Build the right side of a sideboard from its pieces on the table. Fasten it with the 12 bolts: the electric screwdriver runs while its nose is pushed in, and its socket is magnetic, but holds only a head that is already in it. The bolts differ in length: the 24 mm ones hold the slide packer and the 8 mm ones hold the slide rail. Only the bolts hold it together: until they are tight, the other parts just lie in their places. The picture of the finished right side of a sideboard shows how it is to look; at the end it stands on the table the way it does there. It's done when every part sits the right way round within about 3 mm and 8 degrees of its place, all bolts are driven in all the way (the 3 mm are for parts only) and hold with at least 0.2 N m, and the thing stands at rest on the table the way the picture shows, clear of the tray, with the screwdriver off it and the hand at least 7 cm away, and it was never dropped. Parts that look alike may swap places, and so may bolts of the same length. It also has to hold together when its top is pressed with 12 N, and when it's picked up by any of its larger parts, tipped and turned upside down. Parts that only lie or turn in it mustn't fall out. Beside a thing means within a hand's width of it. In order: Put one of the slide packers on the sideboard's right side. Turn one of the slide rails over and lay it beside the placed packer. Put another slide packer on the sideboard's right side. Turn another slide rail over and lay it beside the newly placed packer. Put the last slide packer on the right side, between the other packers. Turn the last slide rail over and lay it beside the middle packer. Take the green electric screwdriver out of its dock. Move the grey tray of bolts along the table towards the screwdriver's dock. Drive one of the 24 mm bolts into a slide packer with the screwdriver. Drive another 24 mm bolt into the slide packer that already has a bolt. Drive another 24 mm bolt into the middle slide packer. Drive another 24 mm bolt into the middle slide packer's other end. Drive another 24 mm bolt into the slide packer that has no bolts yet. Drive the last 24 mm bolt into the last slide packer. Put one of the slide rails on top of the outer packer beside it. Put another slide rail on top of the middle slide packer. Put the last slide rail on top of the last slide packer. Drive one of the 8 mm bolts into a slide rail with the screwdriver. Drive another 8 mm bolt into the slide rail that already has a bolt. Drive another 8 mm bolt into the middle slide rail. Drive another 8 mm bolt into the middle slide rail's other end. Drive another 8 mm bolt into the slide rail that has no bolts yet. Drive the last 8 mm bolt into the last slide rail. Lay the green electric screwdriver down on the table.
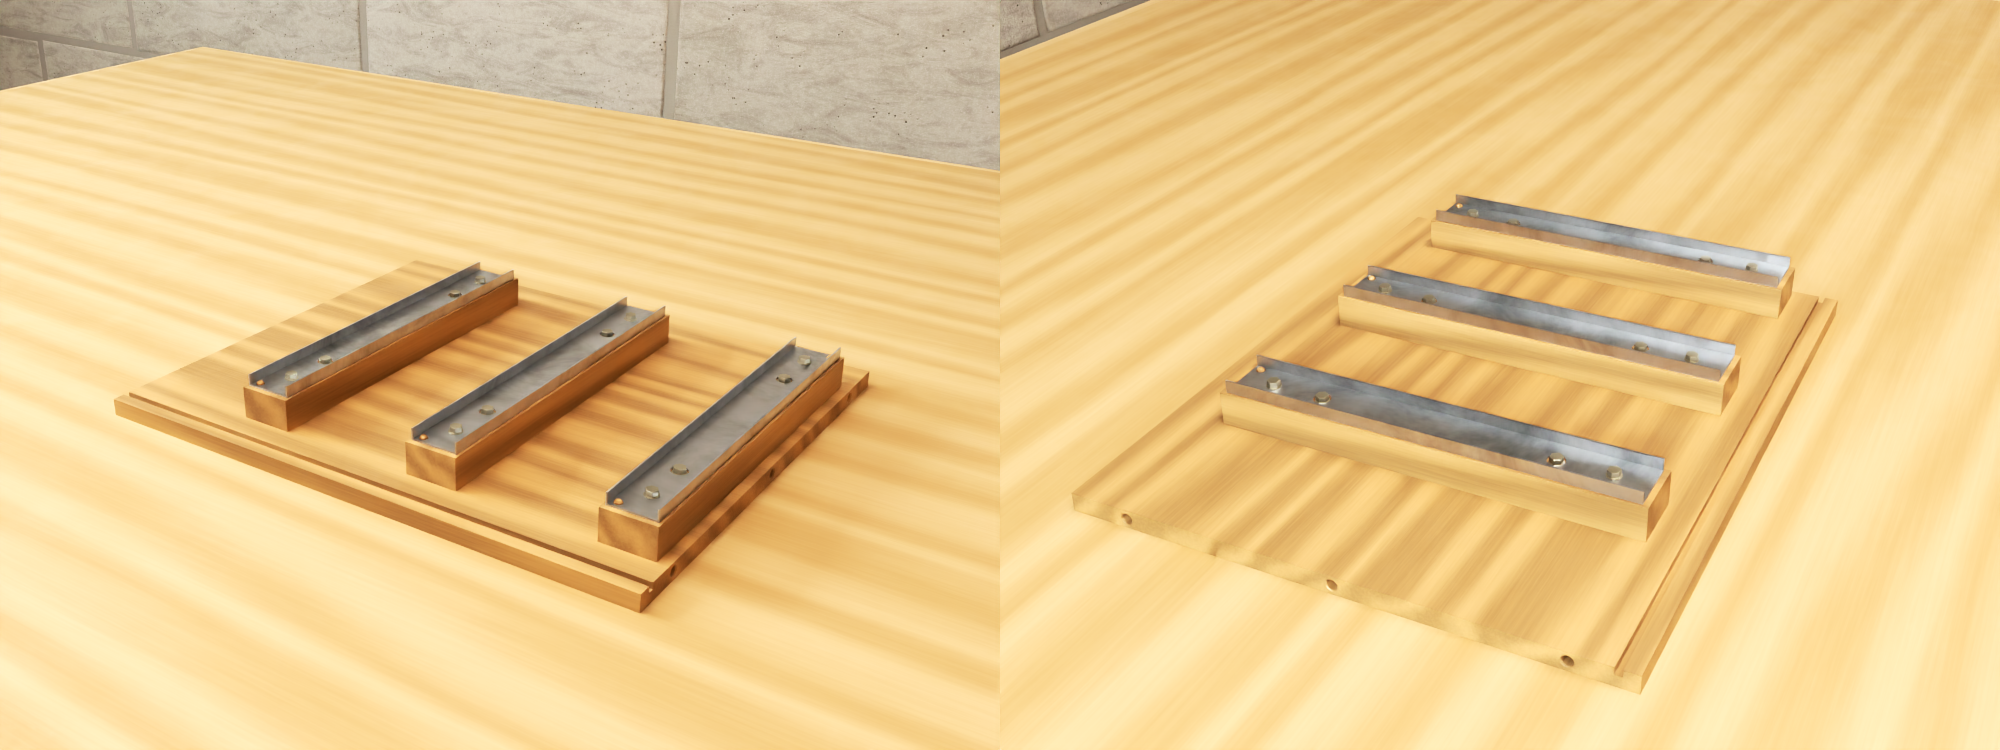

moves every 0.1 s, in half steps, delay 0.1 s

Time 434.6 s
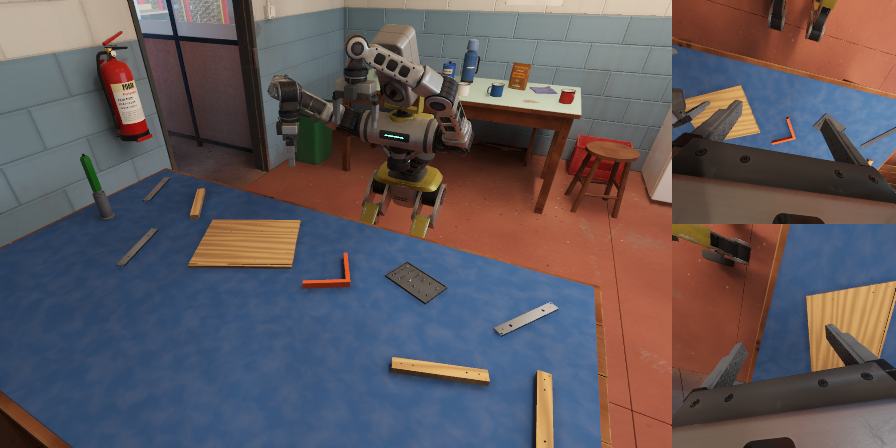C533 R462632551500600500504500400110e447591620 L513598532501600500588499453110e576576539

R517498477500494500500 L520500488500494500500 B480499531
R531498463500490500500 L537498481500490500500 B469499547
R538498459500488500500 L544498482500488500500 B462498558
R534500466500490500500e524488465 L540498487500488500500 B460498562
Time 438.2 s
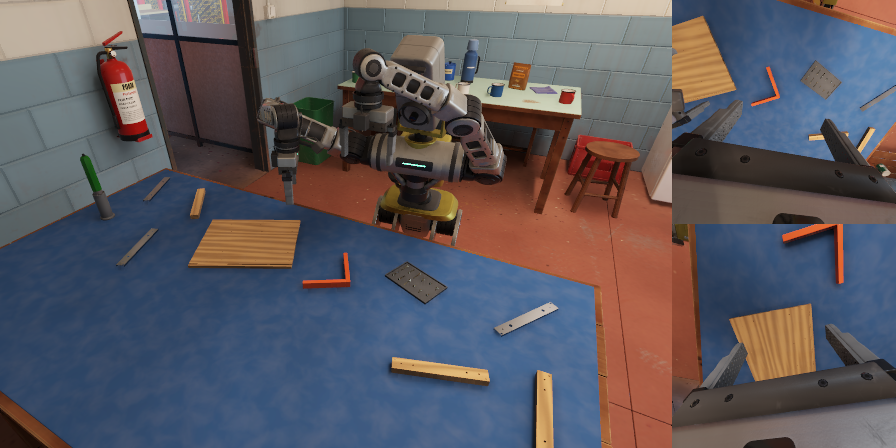C533 R465632490500600499501499400110e447595558 L515598470501600500587499451110e577576487

R517500470500492500500 L524500484500492500500e528500474 B517499473
R520500467500490500500 L528500482500490500500 B509500485
R523500464500490500500 L531498482500490500500
R521498466500490500500 L528500482500492500500
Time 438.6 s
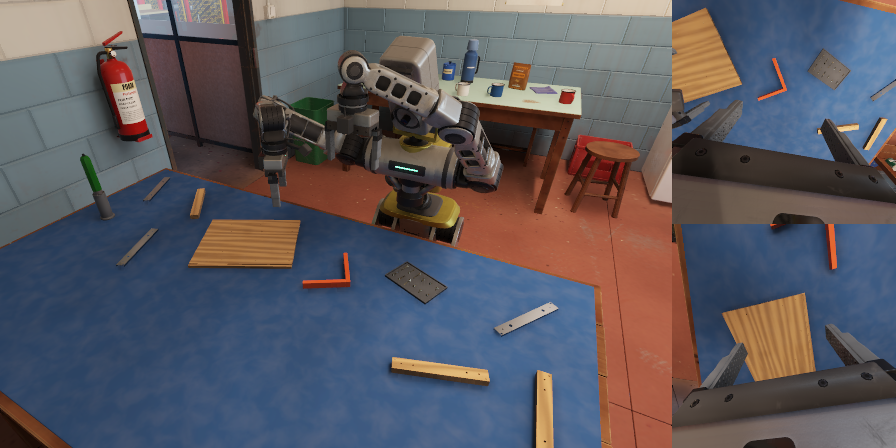C533 R459632486501600500498500400110e446593555 L509598464501600500586499449110e572576473

R515498476 L520500488499494502500
R506500487500496500500 L510500495500496500500e510504488
hold
R501502498 L500500497
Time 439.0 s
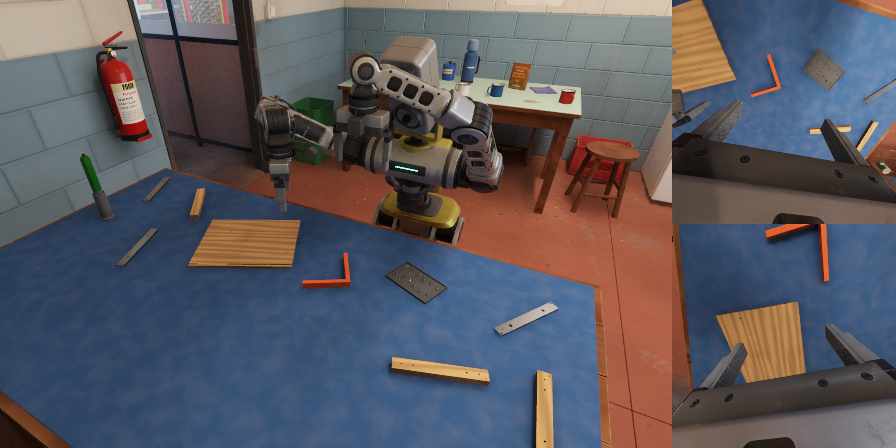C533 R463631481500600500504500400110e448592550 L514598462501600499588499453110e577575470

hold
R500500500
hold
hold
R500500500
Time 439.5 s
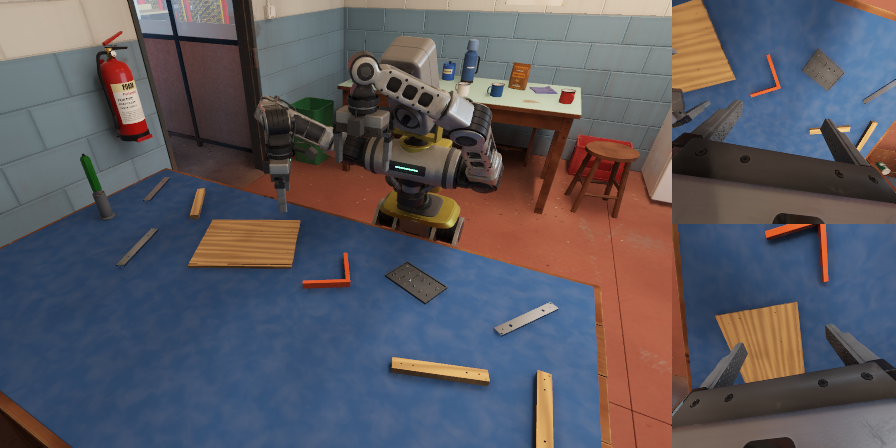C533 R463632480501600500504500400110e448592549 L514598461501600500588499453110e577576469

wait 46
L504504495500496500500
L516512482499484502500e529492488
L528524464496470505500
L542536444495454506500e568494469
L550544432494444508500
